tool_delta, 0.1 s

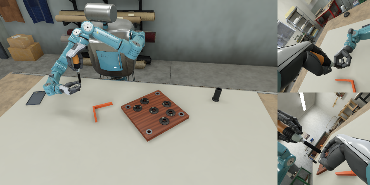R -364 595 832, 90 -16 41, 41 0 -91, 0, tips 19 40 106, 19 54 108, 6 45 64. L -361 481 824, 0 99 -10, 68 7 73, 20, tips 15 -22 125, 24 -60 126, 6 -55 126. Base. Camera 1550, -2 63 78, 100 3 0

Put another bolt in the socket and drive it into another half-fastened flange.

R500500500500500500501t500503498i501498498m500500500 L498499491500500500485t501488497i498510497m500501500
